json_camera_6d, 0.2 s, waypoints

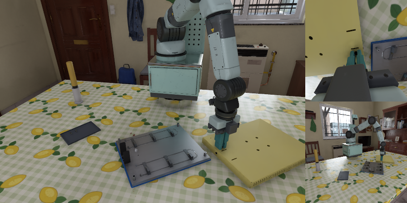R 247 156 725, 4 88 47, -92 22 -34, 9. Camera 1282, -4 -88 -46
{"arm": {"position": [0.247, 0.156, 0.725], "rotation": [0.400, 0.413, -0.818, -0.916, 0.219, -0.337], "gripper": 0.009}}

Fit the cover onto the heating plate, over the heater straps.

{"arm": {"position": [0.248, 0.149, 0.723], "rotation": [0.400, 0.414, -0.818, -0.916, 0.197, -0.349], "gripper": 0.000}}
